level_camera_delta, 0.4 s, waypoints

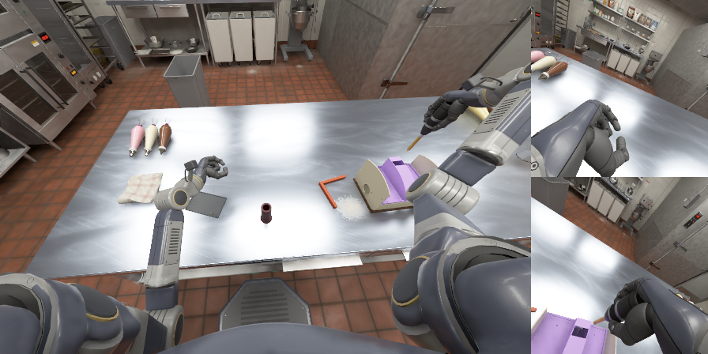R 547 361 483, -3 100 2, 8 -2 100, 27, tips 15 27 124, 23 69 125, 6 69 124, -10 43 56, -22 41 51. L -149 517 429, 76 50 43, 49 0 -87, 4, tips 18 -33 106, 18 -60 108, 7 -44 74, -10 -40 66, -21 -39 59. Base. Camera 675, 0 80 59, 100 0 0

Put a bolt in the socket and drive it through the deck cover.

R550540500500500499486t503529490i498485496m500486495r500500500l501499501 L499501500500500500499t500500500i500500500m500500500r500500500l500500501 B500500500
